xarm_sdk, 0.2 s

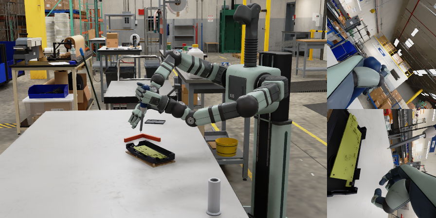R 666 -59 115, 46 -17 -87, 55 83 13, 4, tips 14 28 90, 15 51 92, 5 37 62, -8 34 56. L 692 63 331, 39 -81 43, -87 -48 -12, 0, tips 31 -53 86, 17 -29 65, 5 -27 63, -7 -23 59. Base. Camera 1300 1561 589, -43 -88 -22, -90 44 -1
right.set_servo_cartesian([666.5, -58.7, 114.9, 171.8, 28.0, 142.6])
right.set_gripper_position(41)
right.move_thumb(14.4, 27.6, 90.2)
right.move_index(15.3, 51.4, 92.0)
right.move_middle(5.2, 36.7, 62.2)
right.move_ring(-8.4, 33.9, 55.8)
left.set_servo_cartesian([691.7, 62.6, 330.8, -15.5, -63.4, 132.9])
left.set_gripper_position(0)
left.move_thumb(30.5, -53.4, 86.2)
left.move_index(16.6, -29.5, 65.3)
left.move_middle(4.5, -26.9, 62.9)
left.move_ring(-7.4, -23.1, 59.5)
base.move(0.0, 0.0, 0.0)

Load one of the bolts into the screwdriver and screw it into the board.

right.set_servo_cartesian([671.1, -72.5, 107.3, 168.6, 20.0, 139.3])
right.set_gripper_position(39)
right.move_thumb(14.3, 27.7, 91.0)
right.move_index(15.2, 51.5, 92.0)
right.move_middle(5.4, 37.0, 61.6)
right.move_ring(-8.3, 33.9, 55.9)
left.set_servo_cartesian([690.8, 51.0, 329.7, -17.8, -64.3, 134.5])
left.move_thumb(27.6, -63.3, 80.3)
left.move_index(16.8, -36.7, 42.6)
left.move_middle(5.5, -35.9, 43.0)
left.move_ring(-8.8, -36.2, 39.5)
base.move(0.0, 0.1, 0.0)
